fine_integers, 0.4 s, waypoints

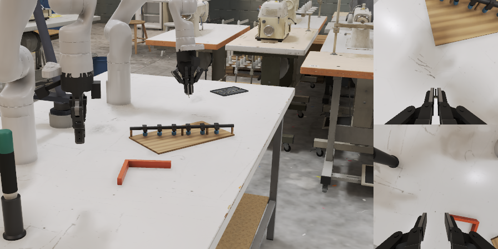R 349 -481 932, 0 -1 -100, -45 89 -1, 34. L 371 287 861, 14 -15 -98, -74 -67 0, 6. Camera 946 -1486 1326, -30 90 -31, 95 32 1
34851,-48137,93156,-7327,30521,-126,3423,37096,28695,86062,27855,-12318,2908,576

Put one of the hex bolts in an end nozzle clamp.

34848,-48142,93129,-7329,30520,-99,3422,35312,13372,86399,28064,-14647,-955,37
